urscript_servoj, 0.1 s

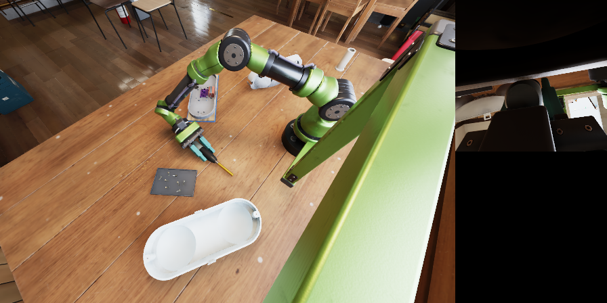R joints -27 65 12 70 -19 120 -11, 247 300 19, -88 1 -47, -2 -100 1, 34. Camera 21 450 528, 30 -36 -88, -77 -64 0
servoj([-0.4734, 1.1429, 0.2109, 1.2297, -0.3258, 2.0980, -0.1889])
rq_move(162)

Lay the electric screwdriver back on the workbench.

servoj([-0.4755, 1.1590, 0.2110, 1.2232, -0.3277, 2.0884, -0.1945])
rq_move(124)
